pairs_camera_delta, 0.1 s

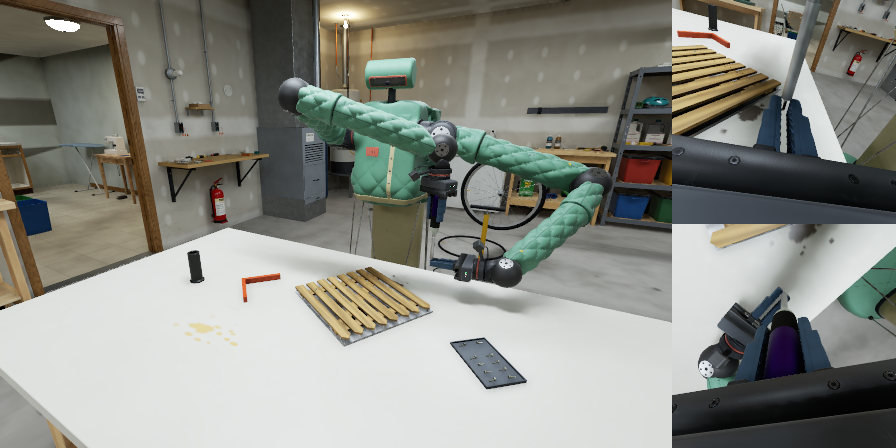R 312 -23 1023, 0 95 31, -45 -27 85, 30. L 322 125 1066, -87 -9 49, 50 -27 83, 8. Base. Camera 539, 0 -95 -31

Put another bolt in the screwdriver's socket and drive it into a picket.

R: position x=+0 y=+2 z=+1 rotation rx=-0.1 ry=+0.2 rz=-0.1 grip=-10 | L: position x=+0 y=-2 z=+0 rotation rx=+0.1 ry=-0.1 rz=+0.1 grip=+1 | base forward=+0 left=+0 turn_left=+0.0
